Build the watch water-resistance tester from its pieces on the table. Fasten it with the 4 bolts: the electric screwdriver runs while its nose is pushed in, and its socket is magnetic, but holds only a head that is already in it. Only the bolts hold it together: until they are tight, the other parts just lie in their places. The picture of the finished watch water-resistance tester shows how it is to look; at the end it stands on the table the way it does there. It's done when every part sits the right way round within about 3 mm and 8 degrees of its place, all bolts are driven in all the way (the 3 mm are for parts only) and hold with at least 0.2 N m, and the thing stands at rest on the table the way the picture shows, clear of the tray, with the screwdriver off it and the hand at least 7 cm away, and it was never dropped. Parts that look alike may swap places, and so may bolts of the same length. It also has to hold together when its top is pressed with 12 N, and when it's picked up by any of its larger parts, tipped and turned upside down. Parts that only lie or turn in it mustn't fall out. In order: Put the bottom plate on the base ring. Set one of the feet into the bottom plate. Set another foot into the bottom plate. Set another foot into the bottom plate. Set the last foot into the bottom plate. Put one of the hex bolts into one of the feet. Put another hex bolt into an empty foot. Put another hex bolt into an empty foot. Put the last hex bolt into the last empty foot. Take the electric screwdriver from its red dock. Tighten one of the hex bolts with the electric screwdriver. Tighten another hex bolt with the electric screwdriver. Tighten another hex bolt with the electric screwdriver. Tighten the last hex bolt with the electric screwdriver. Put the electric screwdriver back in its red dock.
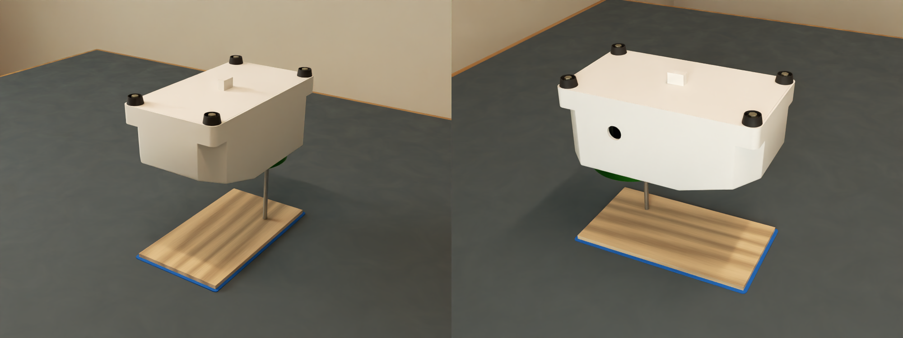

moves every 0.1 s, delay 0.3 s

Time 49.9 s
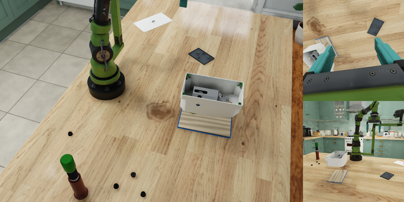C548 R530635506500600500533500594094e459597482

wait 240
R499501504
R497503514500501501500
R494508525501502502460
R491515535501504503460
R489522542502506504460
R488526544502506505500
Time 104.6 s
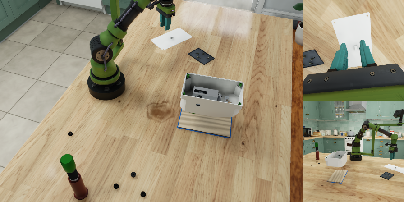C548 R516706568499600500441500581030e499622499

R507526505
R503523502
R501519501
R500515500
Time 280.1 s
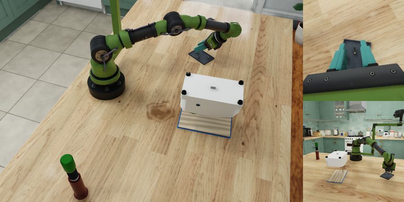C548 R555718539442573536553501585033e518654494

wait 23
R500501500500500500479
R500503500
R500504500
R500505500
R500505499
R500506499500499500500
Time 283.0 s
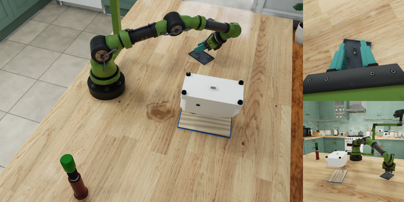C548 R555719539442573536553501585033e518654494

R500506500
R499505500
R499504500
R500504500
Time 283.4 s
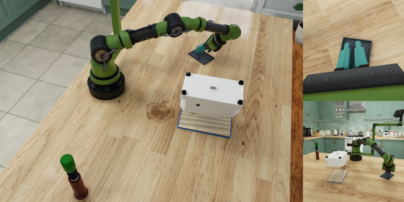C548 R555721539441573536552501585012e518656495

R500505500
R500504500
R500503500
hold
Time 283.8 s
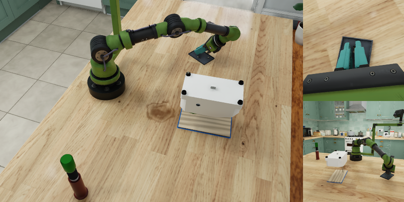C548 R555723539441573536552501585012e518657495

hold
R500501500500500500495
hold
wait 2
R500501500500500500497
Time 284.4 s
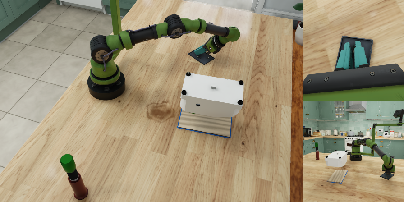C548 R554724539441573536552501585012e518657494

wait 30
R500500500
R500496500
R501491499
R501486499500500499500
R501482495499501498500
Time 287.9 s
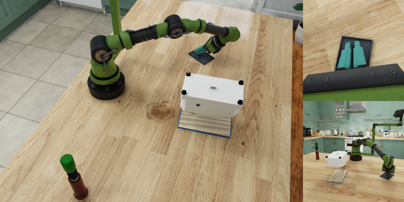C548 R554724539441572536552500585008e518657495

R501475486497504495500
R503471475494506492500
R507470465492507490500
R509473458491509489500
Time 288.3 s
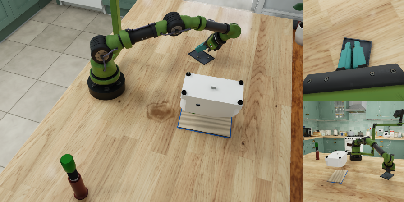C548 R555717538443574536553500584008e516648492

R510476455490510488500
R510478453489510488500
R510478453488510488500
R509477452486511487500
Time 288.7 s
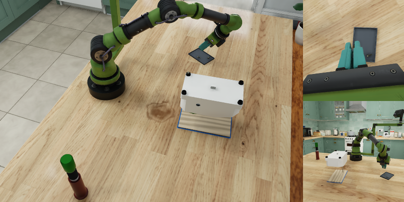C548 R558705522461586532564500577008e508629485

R509477451485511487500
R510477451484511488500
R511476452483512489500
R511475453483512489500
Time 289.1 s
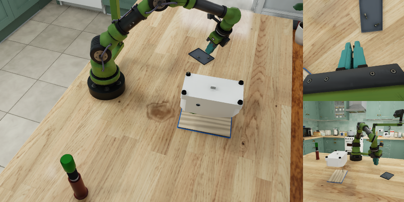C548 R562695501483597520575500566008e497616482

R511474452482512489500
R510474452481512490500
R509474453481512491500
R509474452482512492500
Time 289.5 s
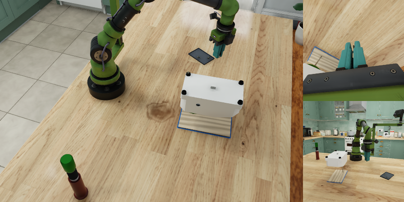C548 R567685480502600497586500551008e490610482

R510473452482511494500
R510473452483511495500
R510476453484510495500
R510483456485509496500
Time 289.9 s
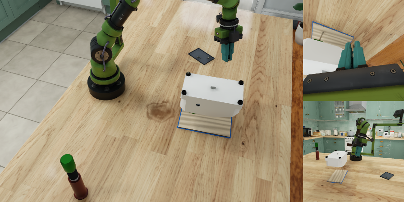C548 R572673460512594469594500535008e489609483

R509495464488507498500
R507505473492504498500
R503511485496502499500
R501511494
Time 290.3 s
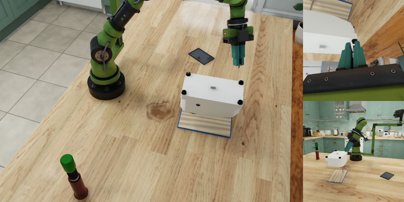C548 R577664441511584447598500521008e494614483

R500507499
hold
R500500501
hold
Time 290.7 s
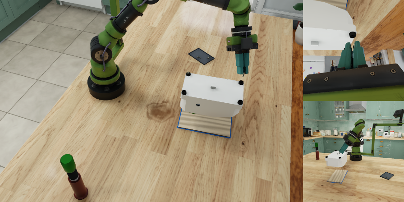C548 R578668435511581442598500518008e496615483

hold
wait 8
R500504500
R500508500
R500511500
